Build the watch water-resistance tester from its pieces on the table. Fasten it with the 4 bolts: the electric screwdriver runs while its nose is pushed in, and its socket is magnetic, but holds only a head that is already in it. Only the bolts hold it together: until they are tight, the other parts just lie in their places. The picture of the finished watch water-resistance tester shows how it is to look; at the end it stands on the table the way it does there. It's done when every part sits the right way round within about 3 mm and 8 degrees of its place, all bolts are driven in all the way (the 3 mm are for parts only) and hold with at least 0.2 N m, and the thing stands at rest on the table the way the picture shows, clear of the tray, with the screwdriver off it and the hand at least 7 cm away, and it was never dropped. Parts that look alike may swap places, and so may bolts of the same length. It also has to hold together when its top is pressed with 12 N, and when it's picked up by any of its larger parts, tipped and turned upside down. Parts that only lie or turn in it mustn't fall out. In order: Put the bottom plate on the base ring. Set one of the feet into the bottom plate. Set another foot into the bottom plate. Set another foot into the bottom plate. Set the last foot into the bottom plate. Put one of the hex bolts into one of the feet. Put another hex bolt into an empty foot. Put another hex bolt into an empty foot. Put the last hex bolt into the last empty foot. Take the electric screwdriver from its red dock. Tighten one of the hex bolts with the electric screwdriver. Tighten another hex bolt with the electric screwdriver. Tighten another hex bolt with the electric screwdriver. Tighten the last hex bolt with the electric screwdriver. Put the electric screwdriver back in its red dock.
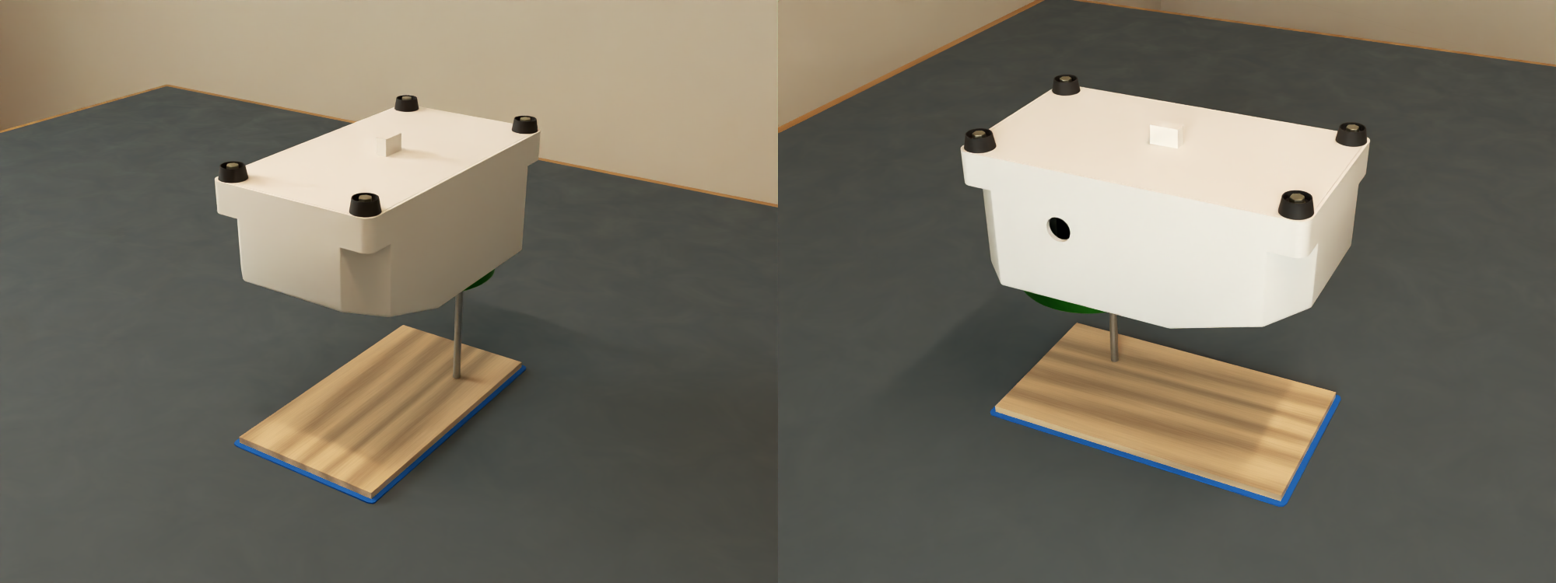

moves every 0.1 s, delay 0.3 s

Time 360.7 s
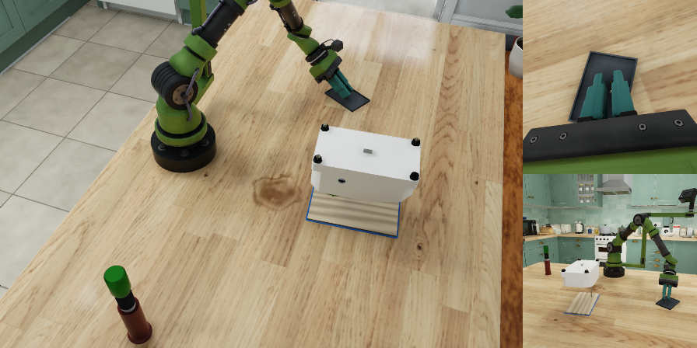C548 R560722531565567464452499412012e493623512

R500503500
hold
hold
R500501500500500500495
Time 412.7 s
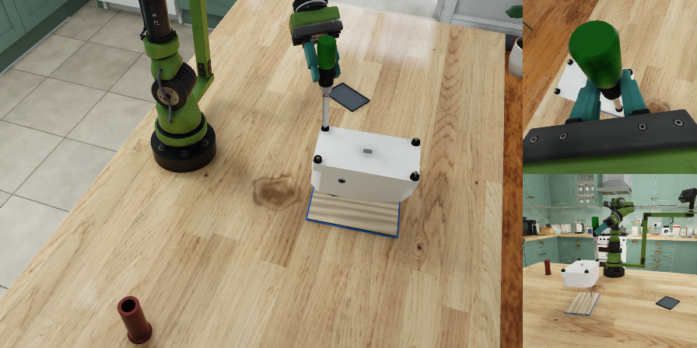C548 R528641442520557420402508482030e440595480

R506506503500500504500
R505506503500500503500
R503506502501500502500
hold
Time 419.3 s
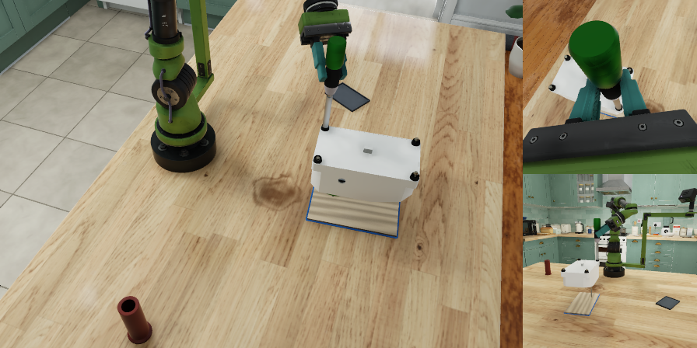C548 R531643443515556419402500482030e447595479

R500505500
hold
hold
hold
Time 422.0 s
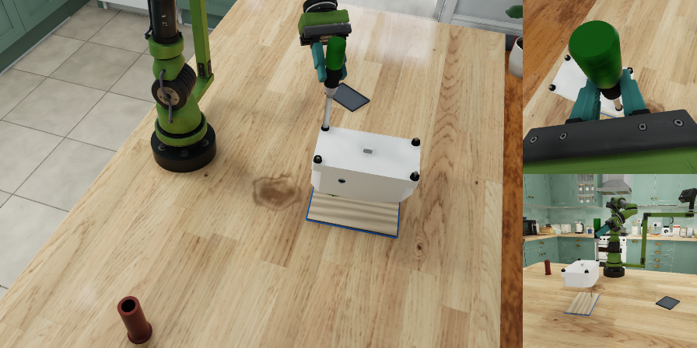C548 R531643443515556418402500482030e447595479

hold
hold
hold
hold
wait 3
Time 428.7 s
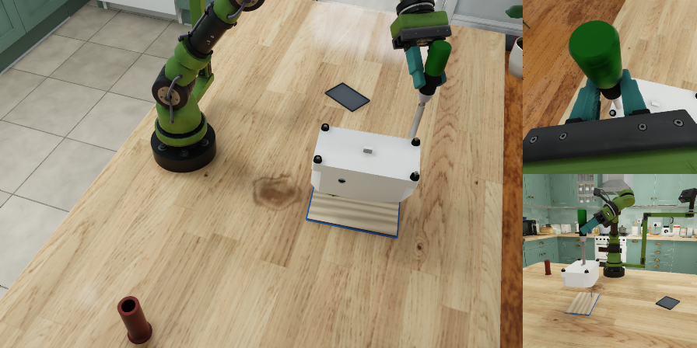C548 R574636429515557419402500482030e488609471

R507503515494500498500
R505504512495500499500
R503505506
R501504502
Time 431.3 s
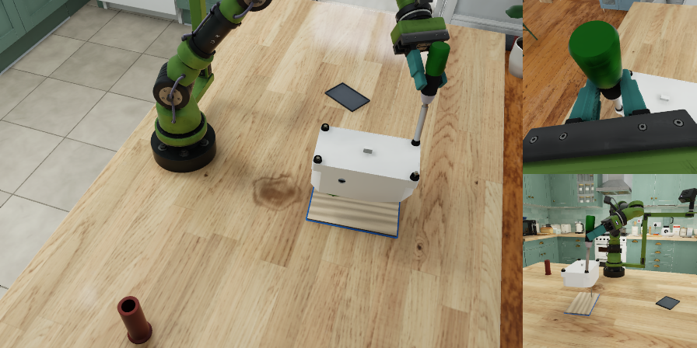C548 R578641435516548414402500482030e491611475

R501506496503500500500
R501506495505500501500
R502506494505500501500
R502507494505500501500
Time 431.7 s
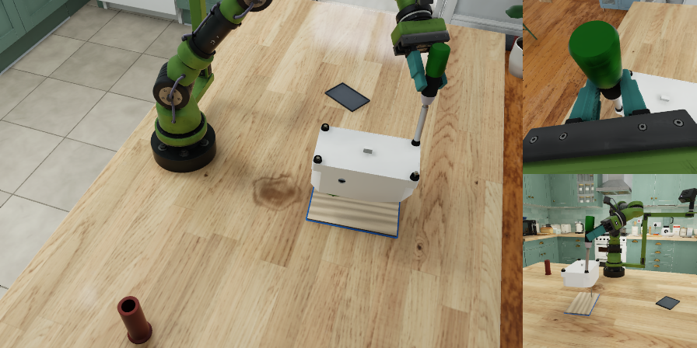C548 R578642435516549414402500482030e492611474

R502507494505500501500
R501507495
R501507497
hold
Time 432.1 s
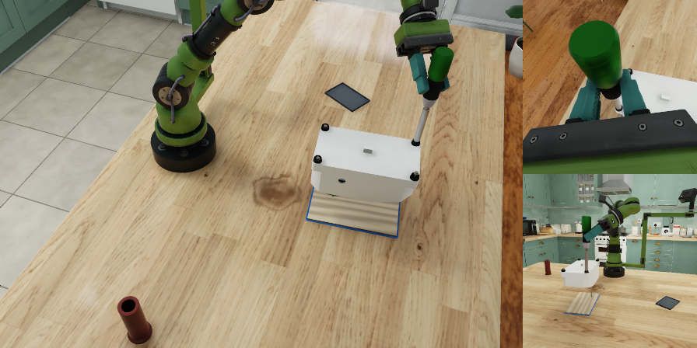C548 R579642432515555418402500482030e492612472

R501507499
R501507499500500500500
hold
R501507499
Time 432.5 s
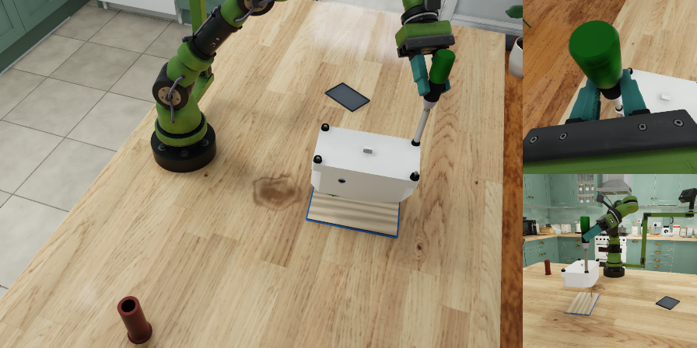C548 R579642432515556419402500482030e492612472

hold
R501507499
hold
hold
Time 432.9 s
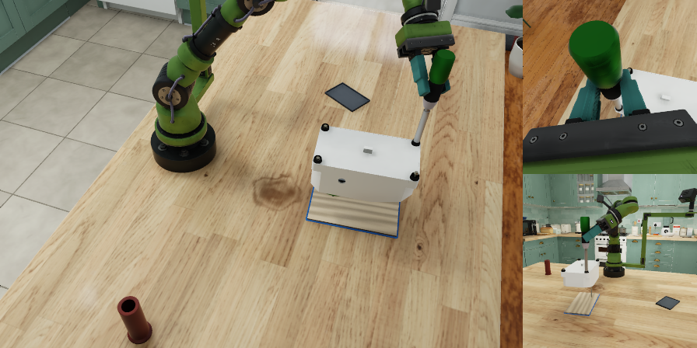C548 R579643432515556419402500482030e492612472

R501507499
hold
hold
R501507499
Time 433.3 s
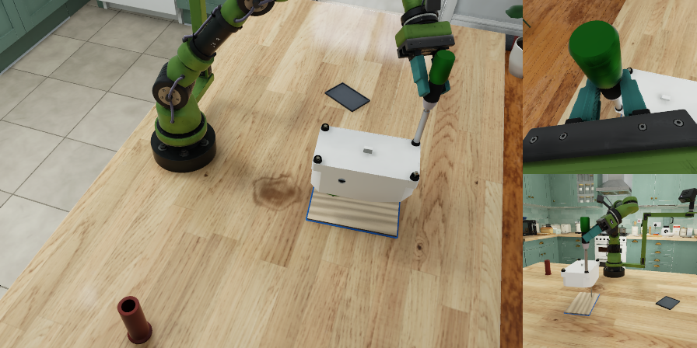C548 R579643432515556419402500482030e492612472

hold
hold
hold
hold
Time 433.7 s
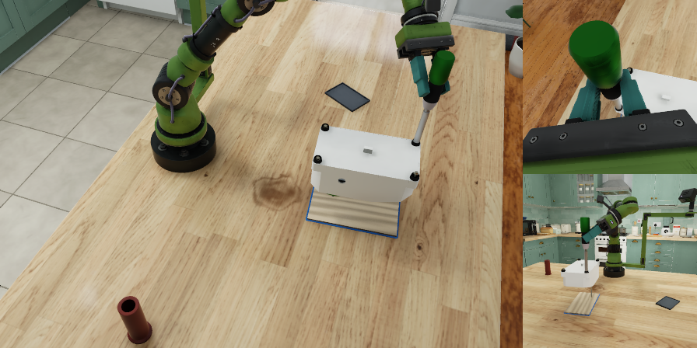C548 R579643432515556419402500482030e492612472

R501507499
hold
hold
hold
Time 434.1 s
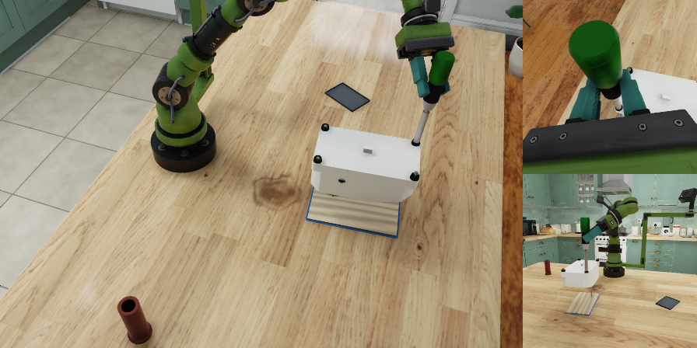C548 R579643432515556419402499481030e492612472

hold
hold
hold
hold
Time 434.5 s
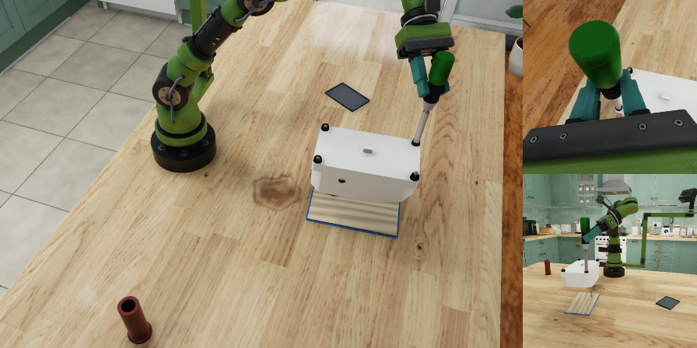C548 R579643432515556419402500482030e492612472

R501507499
hold
hold
hold
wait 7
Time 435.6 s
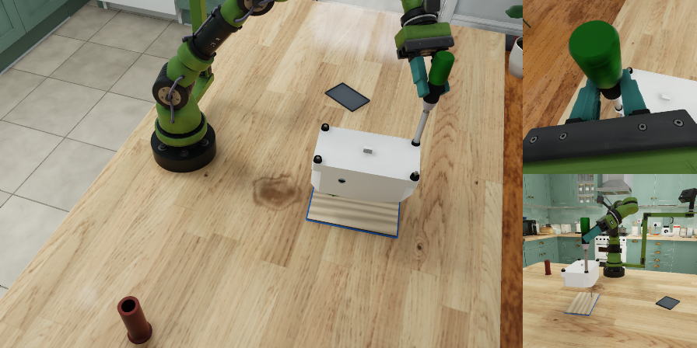C548 R579643432515556419402500482030e492612472

hold
hold
hold
hold
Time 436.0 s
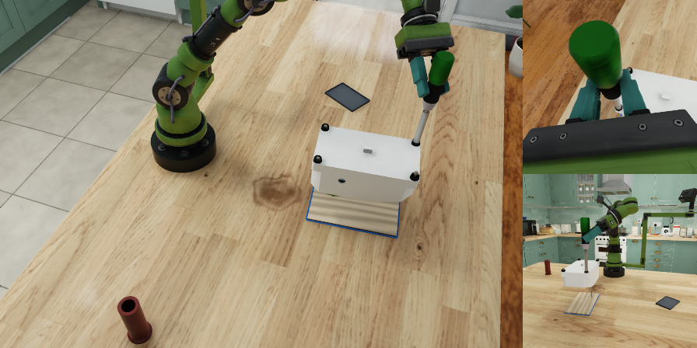C548 R579643432515556419402500482030e492612472

hold
hold
hold
hold
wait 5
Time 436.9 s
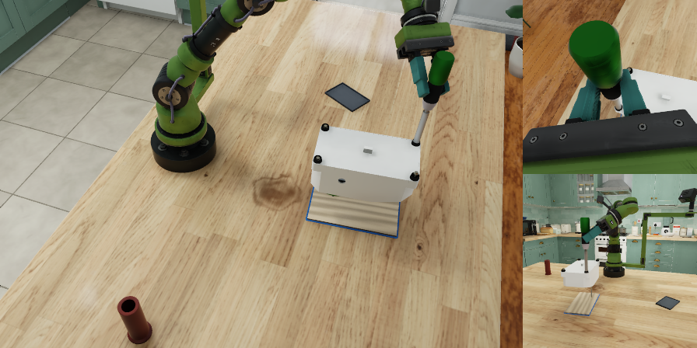C548 R579643432515556419402500482030e492612472

hold
hold
hold
hold
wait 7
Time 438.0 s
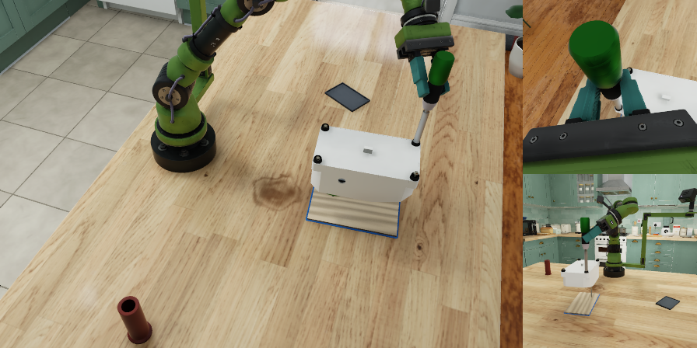C548 R579643432515556419402500482030e492612472

hold
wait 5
R501506499
R501500499
R501493499
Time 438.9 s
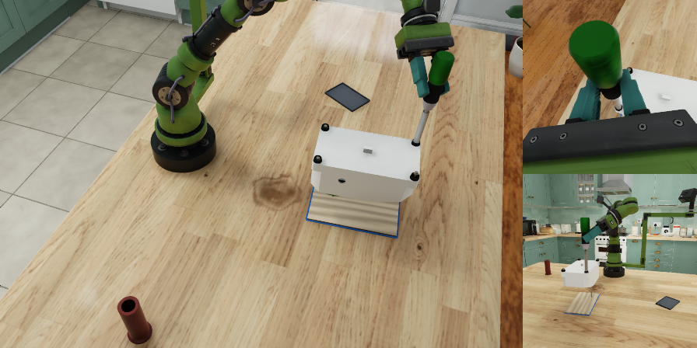C548 R579643432515556419402500482030e492612472

R501487498
R499481495
R493481482
R488484468
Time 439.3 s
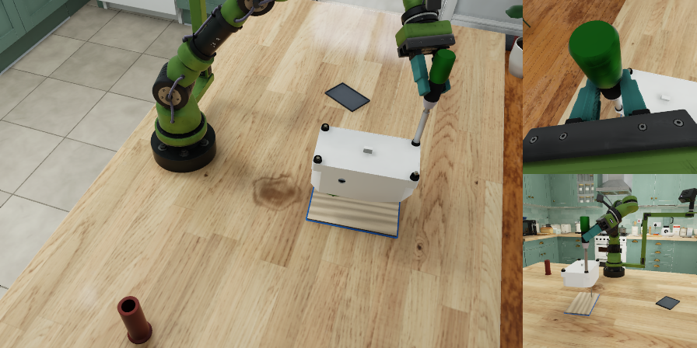C548 R579642432515557419402499482030e493612472

R484487460
R482491459
R484498463
R487505470
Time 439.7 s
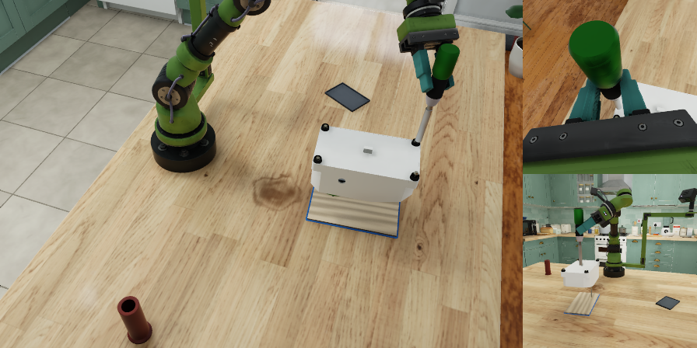C548 R576635422515556419402500482030e488610468

R491507479
R495506487
R498503494
hold
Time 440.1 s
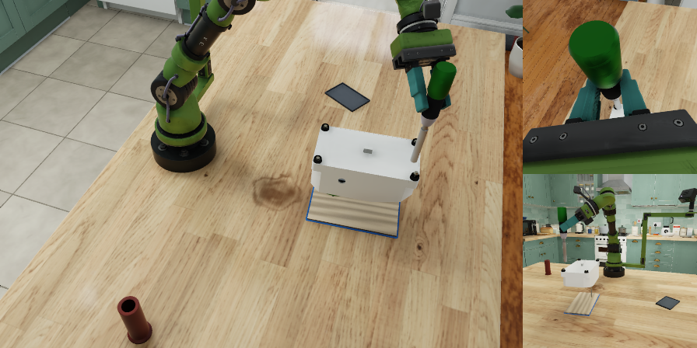C548 R569635407515556419402500482030e483607464

hold
hold
hold
hold
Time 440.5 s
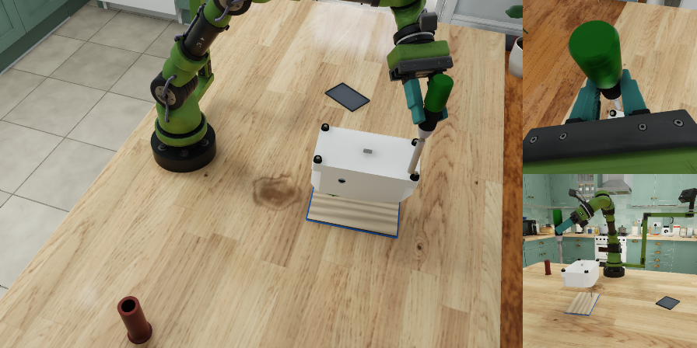C548 R569636404515556419402500482030e483607463

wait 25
R501500501
R506500506498500501500
R512501512495500502500
R514503514494500503500
R512504513494500503500
R507504508
R503504503
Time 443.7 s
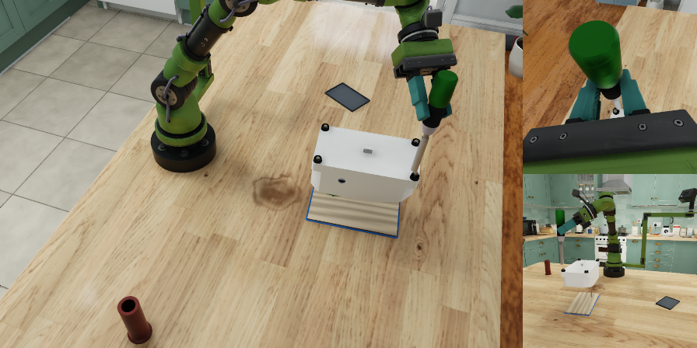C548 R573637408513552416402496482030e487609465

hold
R500501500
hold
hold
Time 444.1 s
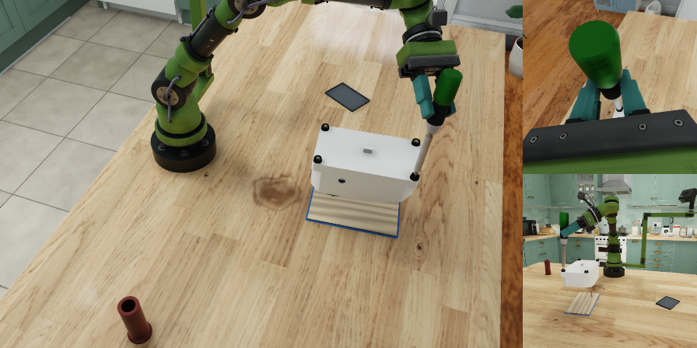C548 R575639411513550414402494482030e489611466

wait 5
R500500500
R500502500
R500504499
R500504499
R500504500
